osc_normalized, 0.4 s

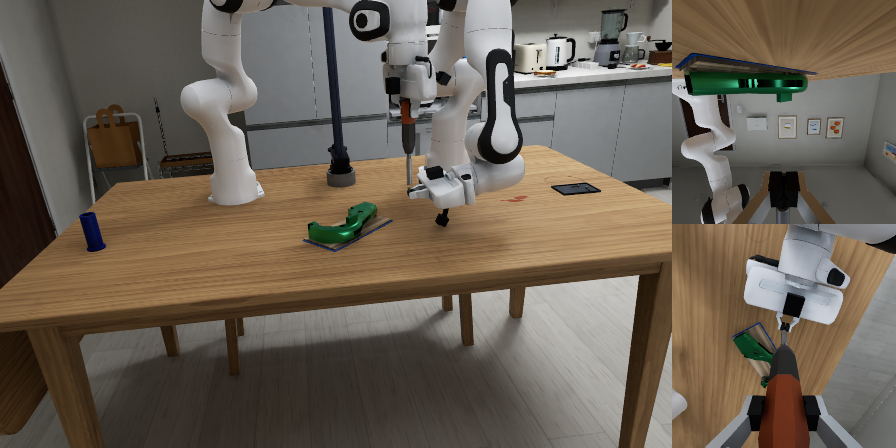R 457 136 313, 0 0 -100, 97 26 1, 30. L 459 144 103, 1 -99 -14, 100 1 1, 3. Camera 1608 -130 519, -92 6 -38, 9 99 -7

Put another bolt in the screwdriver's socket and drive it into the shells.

[0.010, 0.003, -0.043, 0.000, 0.000, 0.000, 1.00, 0.000, 0.000, 0.006, 0.000, 0.000, 0.000, 1.00]
